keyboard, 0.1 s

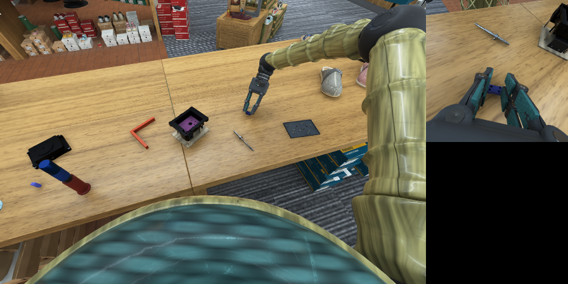R 183 620 654, -34 73 -59, -86 0 51, 27. Base. Camera 661, 0 81 59, 100 0 0

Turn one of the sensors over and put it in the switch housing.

> a2 f1 s2 i5 e2 l4 x11
